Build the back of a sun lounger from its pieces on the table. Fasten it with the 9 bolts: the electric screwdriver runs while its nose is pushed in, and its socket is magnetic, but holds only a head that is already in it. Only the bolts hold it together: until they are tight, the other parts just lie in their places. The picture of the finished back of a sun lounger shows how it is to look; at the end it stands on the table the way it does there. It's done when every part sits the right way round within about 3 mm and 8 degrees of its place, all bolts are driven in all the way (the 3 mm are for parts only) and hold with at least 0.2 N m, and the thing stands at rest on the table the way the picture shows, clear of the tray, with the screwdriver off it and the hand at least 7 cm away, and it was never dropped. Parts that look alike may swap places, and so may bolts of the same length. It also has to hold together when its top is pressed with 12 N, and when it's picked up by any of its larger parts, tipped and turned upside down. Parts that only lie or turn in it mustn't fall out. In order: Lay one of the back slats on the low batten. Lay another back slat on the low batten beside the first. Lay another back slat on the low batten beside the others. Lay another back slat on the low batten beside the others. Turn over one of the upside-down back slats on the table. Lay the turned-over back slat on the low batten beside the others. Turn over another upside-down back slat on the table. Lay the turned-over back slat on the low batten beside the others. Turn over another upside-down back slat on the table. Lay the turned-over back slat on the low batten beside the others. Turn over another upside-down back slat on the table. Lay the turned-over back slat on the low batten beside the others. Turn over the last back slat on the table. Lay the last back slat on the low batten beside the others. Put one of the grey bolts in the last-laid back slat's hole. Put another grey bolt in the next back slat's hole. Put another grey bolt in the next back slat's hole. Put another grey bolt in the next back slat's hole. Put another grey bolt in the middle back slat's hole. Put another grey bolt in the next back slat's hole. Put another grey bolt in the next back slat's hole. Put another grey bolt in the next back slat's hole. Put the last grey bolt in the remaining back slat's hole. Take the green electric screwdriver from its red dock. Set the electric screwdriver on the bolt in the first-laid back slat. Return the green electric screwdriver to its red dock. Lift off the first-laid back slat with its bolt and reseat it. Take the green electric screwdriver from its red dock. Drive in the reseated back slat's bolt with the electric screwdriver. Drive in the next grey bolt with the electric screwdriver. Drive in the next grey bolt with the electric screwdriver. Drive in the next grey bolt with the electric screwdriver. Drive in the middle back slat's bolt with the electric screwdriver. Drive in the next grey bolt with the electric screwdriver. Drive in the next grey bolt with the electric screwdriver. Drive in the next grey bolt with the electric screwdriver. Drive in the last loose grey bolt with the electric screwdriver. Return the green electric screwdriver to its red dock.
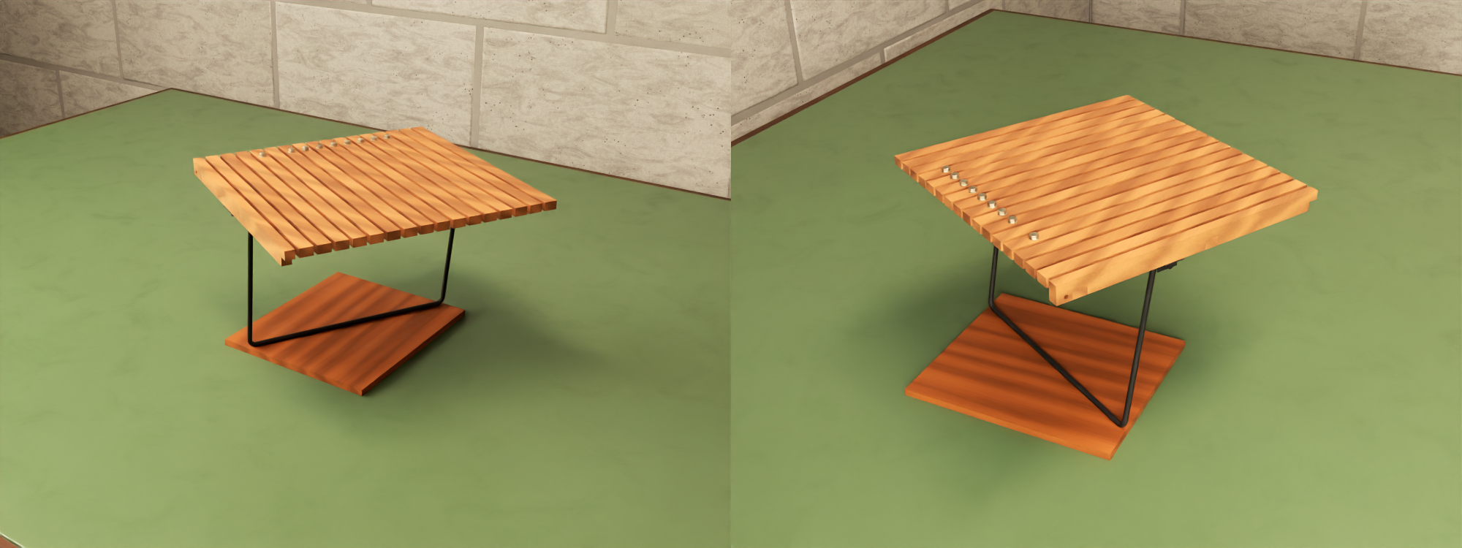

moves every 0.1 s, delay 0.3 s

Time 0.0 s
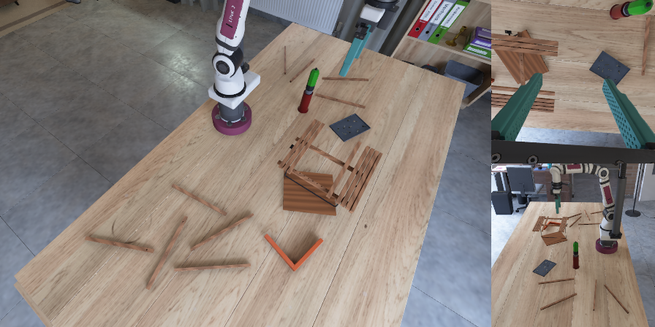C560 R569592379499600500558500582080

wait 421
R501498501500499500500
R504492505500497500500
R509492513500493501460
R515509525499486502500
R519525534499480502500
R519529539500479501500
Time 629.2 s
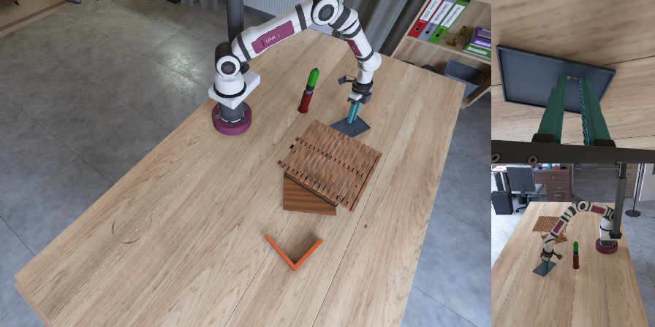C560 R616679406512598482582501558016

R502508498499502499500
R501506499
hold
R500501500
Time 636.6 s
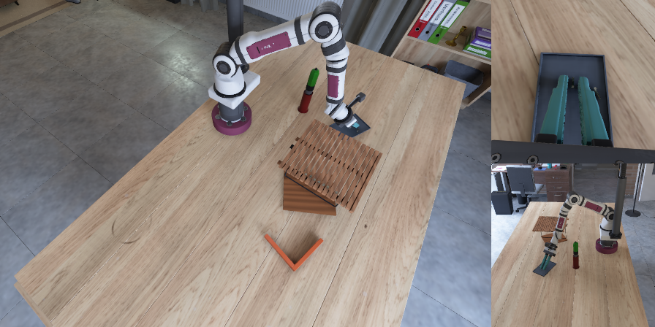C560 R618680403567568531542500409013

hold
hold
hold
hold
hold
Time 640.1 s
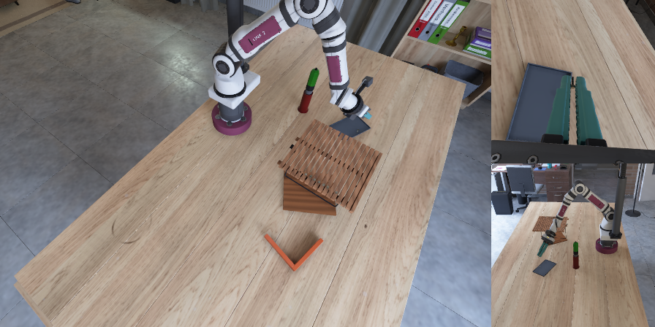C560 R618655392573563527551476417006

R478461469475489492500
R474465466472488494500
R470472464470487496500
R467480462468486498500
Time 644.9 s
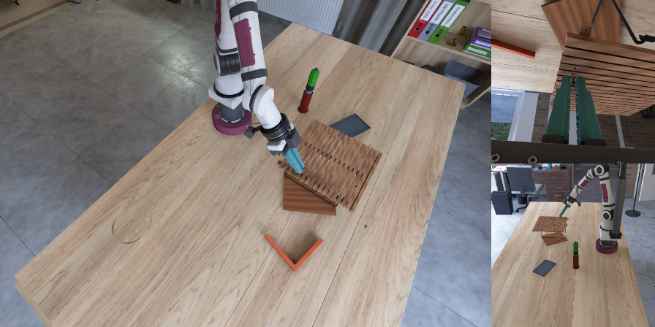C560 R539635324551583478546495589006

hold
R500502500
hold
R500502500
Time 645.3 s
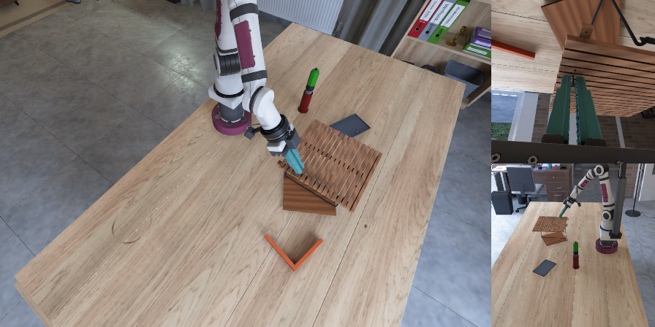C560 R539636324551583478546495589006

hold
R500502500
hold
hold
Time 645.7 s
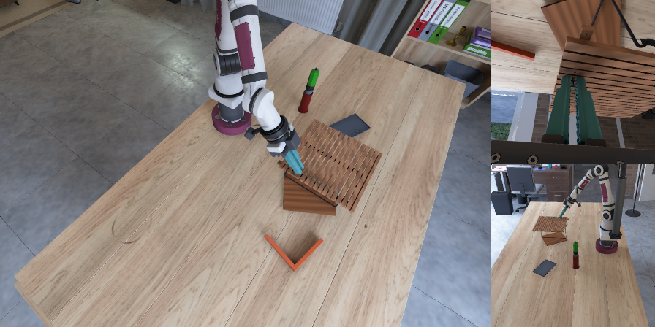C560 R539637324551583478546495589006

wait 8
R500500500500500500515
R500500500500500500507
hold
hold
hold
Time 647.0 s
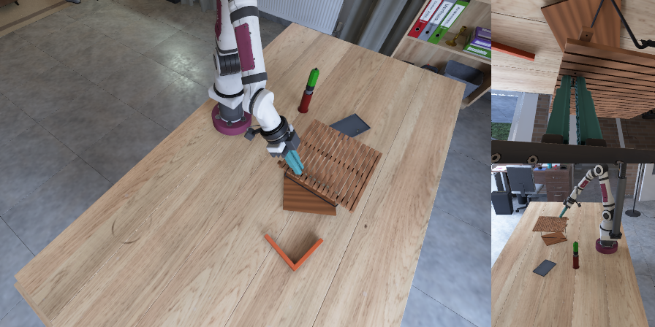C560 R539638324551583478546495589006

hold
hold
hold
hold
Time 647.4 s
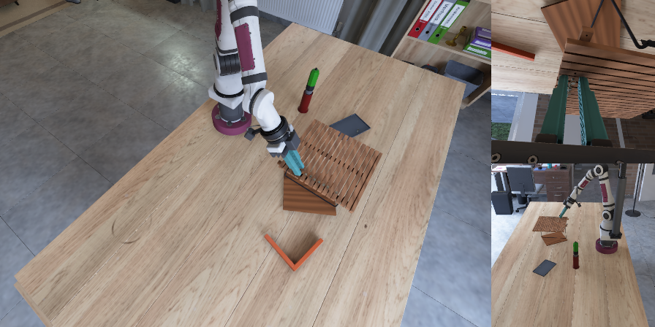C560 R539638324551583478546495589013

hold
hold
hold
hold
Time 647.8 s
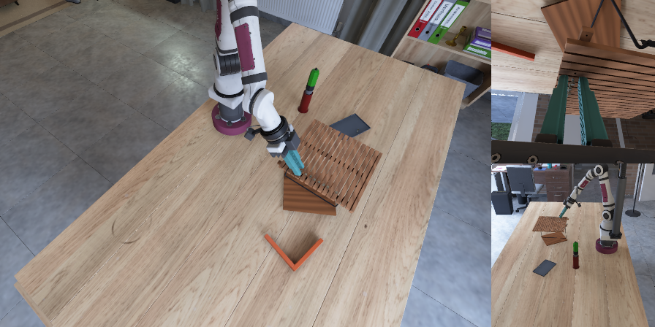C560 R539638324551583478546495589013

hold
hold
hold
hold
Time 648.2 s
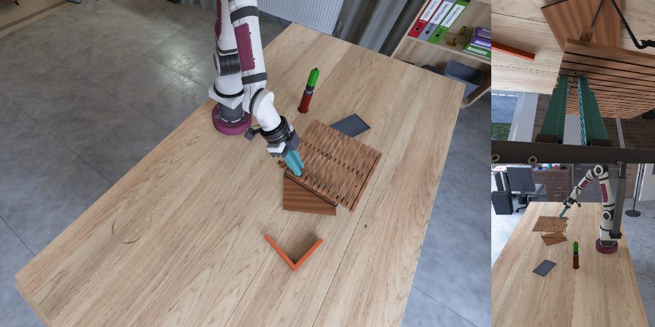C560 R539638324551583478546495589013

hold
hold
hold
hold
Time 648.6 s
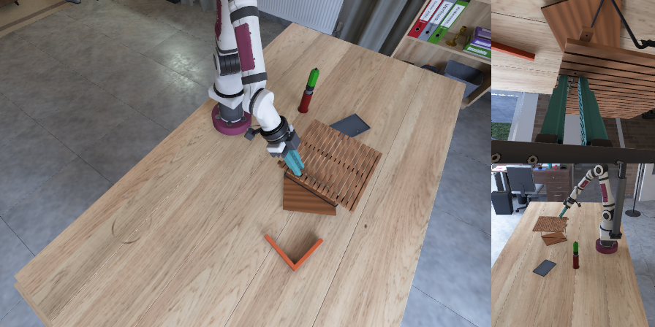C560 R539638324551583478546495589013

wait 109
R501496500500499500500
R503486503500497500500
R511481506499492501497
R529485509498484503506
R543490513497478504500
R548491518497476503500
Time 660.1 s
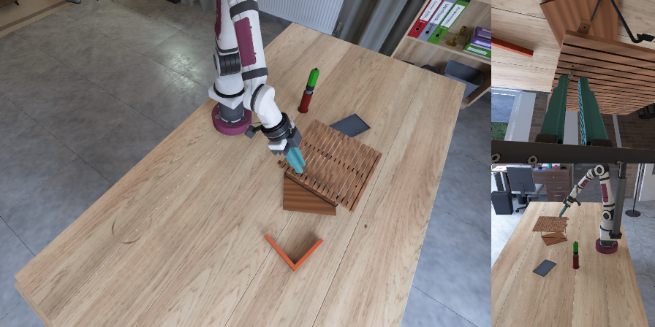C560 R540634325551583479543496590013

R548492521497476503500
R548494524497476503500
R547495526496476503500
R544496528495477503500
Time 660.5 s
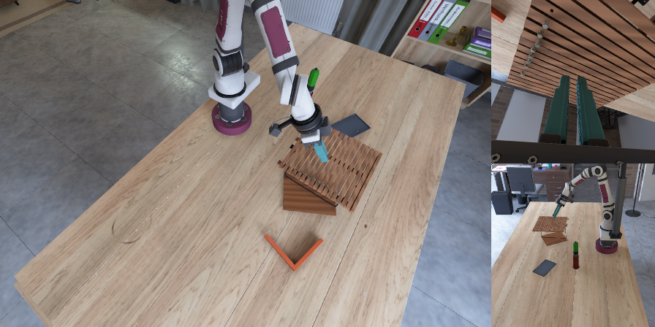C560 R559629331550586492512502599009

R542497529495477504500
R541497532495477504500
R540499534495478504500
R538503535495479505500
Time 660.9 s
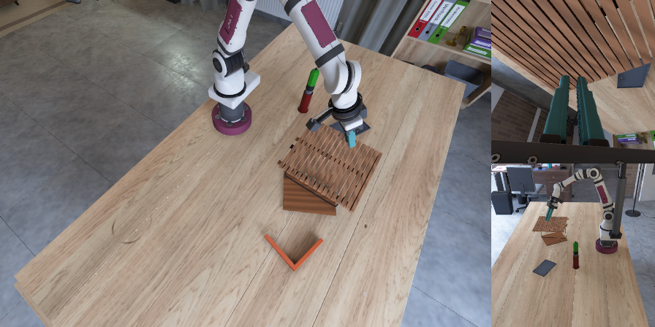C560 R576627341545589501481508598009

R536507535495480505500
R535513535495482505500
R533518535495483506500
R530523534496484506500
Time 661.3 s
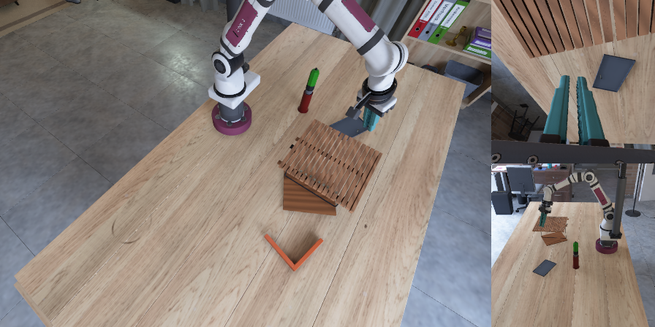C560 R595628357534594508446512583009

R527528532496485506500
R524534531496486506500
R520538530497488506500
R517541529497489506500
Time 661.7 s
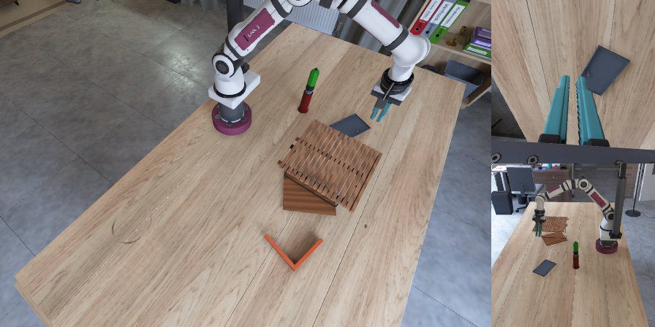C560 R609636372521597507426511566009

R514542529497489506500
R511543528496490506500
R509542526496491506500
R507539523497492505500
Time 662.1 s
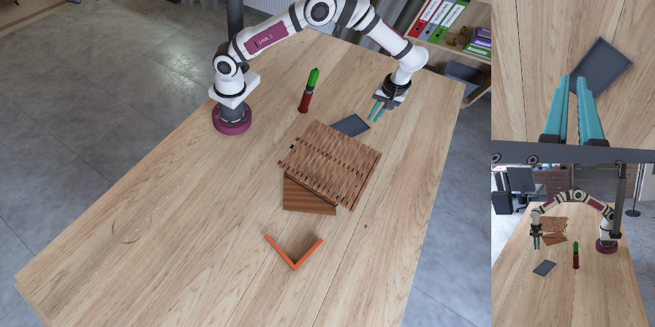C560 R617653385509599505414506551009

R505533518498494503500
R503521510
R501510503
hold
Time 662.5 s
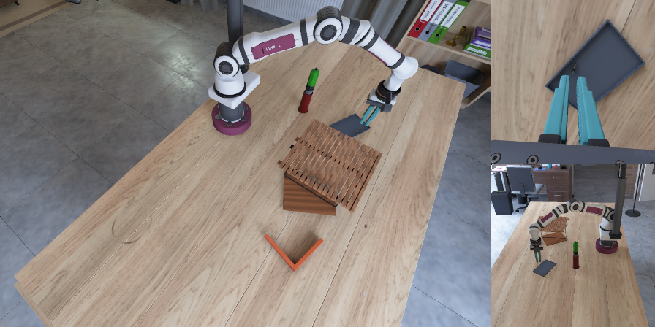C560 R620670395500600500408500540009

hold
hold
hold
hold
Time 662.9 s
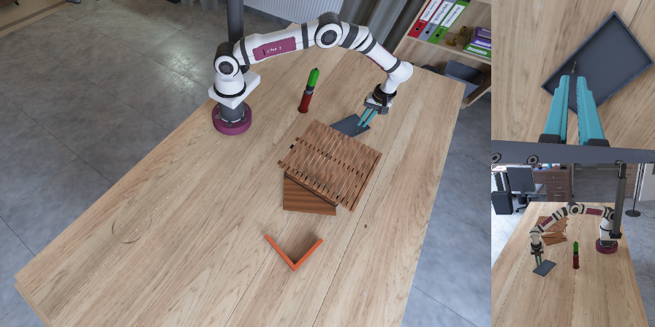C560 R621674397500600499408500538009

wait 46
R500503500500499500500
R501509500
R501513500
R500512500
R500509500
R500506500
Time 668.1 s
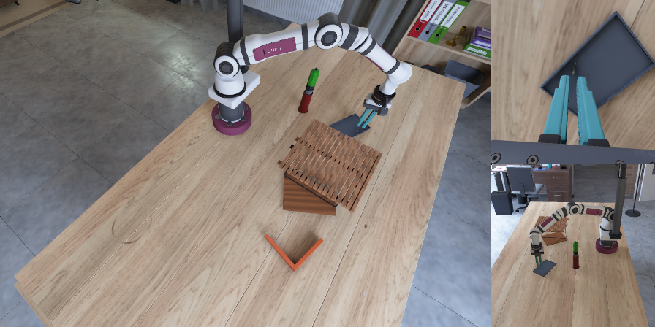C560 R621675397500600499407500538009

R500504499
hold
R500501500
R500501500
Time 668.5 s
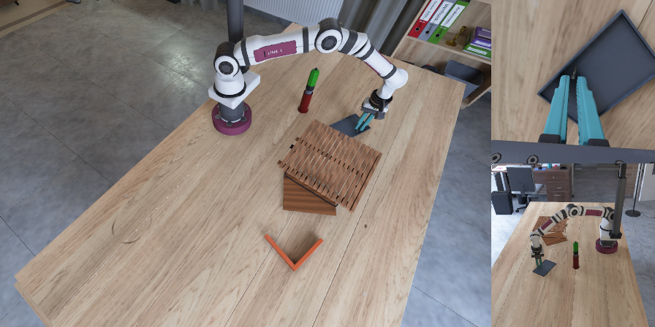C560 R621680397500600499407500538009

hold
hold
R500500500500500500491
hold
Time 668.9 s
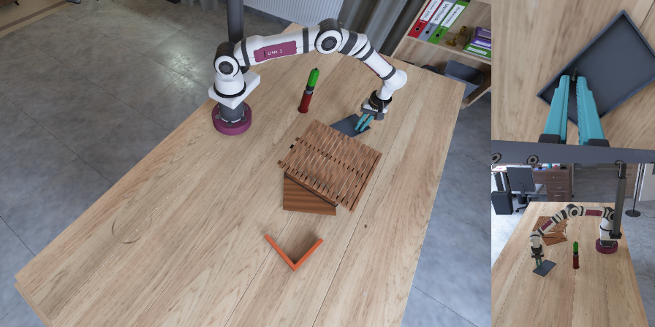C560 R621681397500600499407500538009

hold
hold
hold
hold
hold
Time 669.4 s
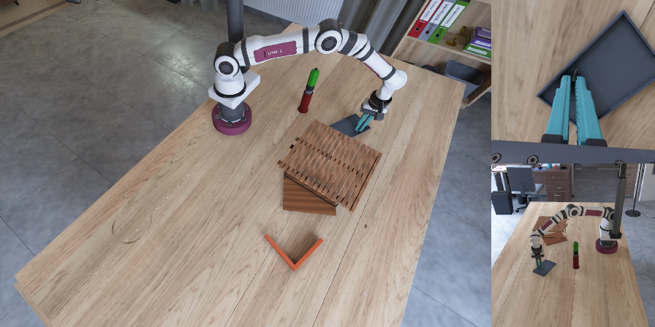C560 R621681397500600499407500538006

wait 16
R499498500500499500500
R496491499500495500500
R491486498500489500500
R483491496500478501500
R476498495500470501500
R478504496500472501500
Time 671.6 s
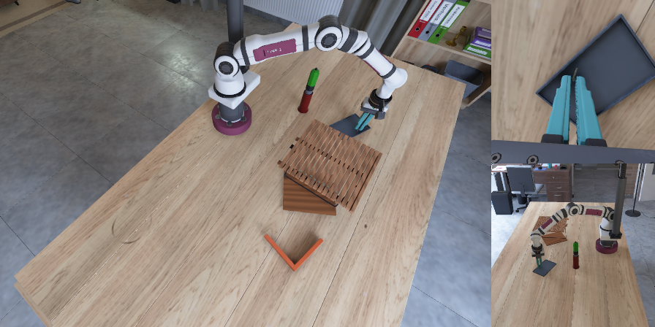C560 R620678396500600499405501532006

R484506497500480501500
R492507499500490501500
R498507501500497500500
R500506501
